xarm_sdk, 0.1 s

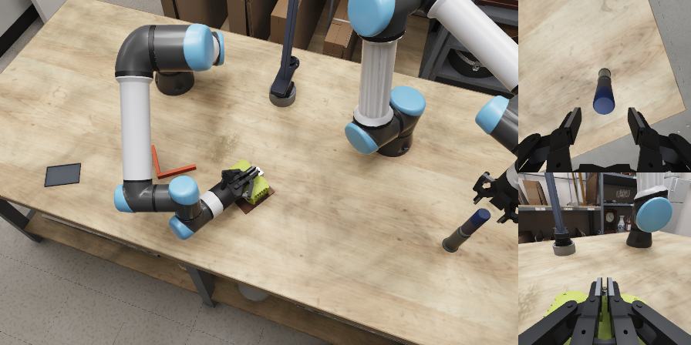R 408 26 98, -90 42 -14, 42 91 0, 6. L 392 670 266, 0 0 -100, 50 87 0, 62. Camera 1011 281 1221, -47 -18 -86, -34 94 -1
right.set_servo_cartesian([408.1, 26.1, 97.9, -178.1, -82.1, 153.0])
right.set_gripper_position(58)
left.set_servo_cartesian([392.1, 669.5, 266.4, -179.8, 0.0, 149.9])
left.set_gripper_position(617)

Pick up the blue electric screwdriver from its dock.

right.set_servo_cartesian([408.1, 26.1, 98.0, -178.1, -82.1, 153.1])
right.set_gripper_position(26)
left.set_servo_cartesian([391.9, 669.7, 266.4, -179.8, 0.0, 149.9])
